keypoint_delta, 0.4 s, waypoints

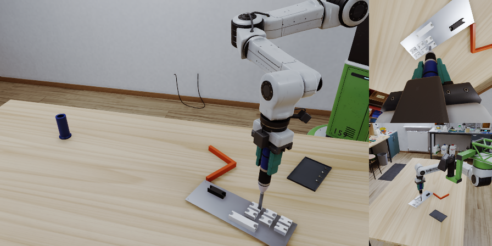R 215 541 657, 0 100 0, -50 0 86, 33. Base. Camera 721, 0 53 85, 100 0 0

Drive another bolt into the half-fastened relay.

R499506501493500514511500482 B500500500
